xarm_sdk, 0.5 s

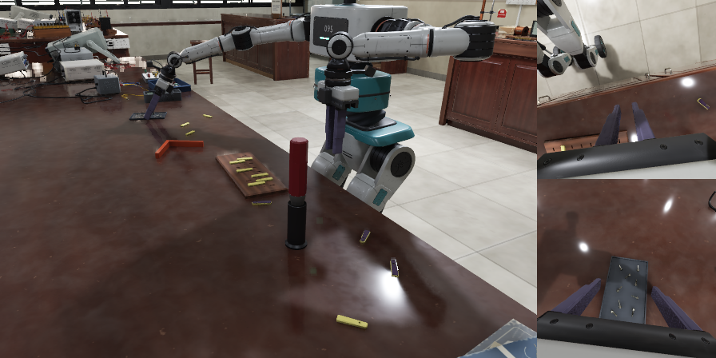R 661 -599 18, 47 -17 -87, -34 -94 0, 116. L 360 370 118, 0 0 -100, 8 100 0, 27. Base. Camera 977 1234 489, -40 -82 -40, -90 44 0
right.set_servo_cartesian([661.4, -598.6, 18.4, 179.8, -29.9, -20.1])
right.set_gripper_position(770)
left.set_servo_cartesian([360.3, 369.6, 118.4, 180.0, -0.2, 175.6])
left.set_gripper_position(177)
base.move(0.0, 0.0, 0.0)

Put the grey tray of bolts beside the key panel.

right.set_servo_cartesian([661.6, -598.1, 28.3, 179.8, -29.9, -20.1])
right.set_gripper_position(569)
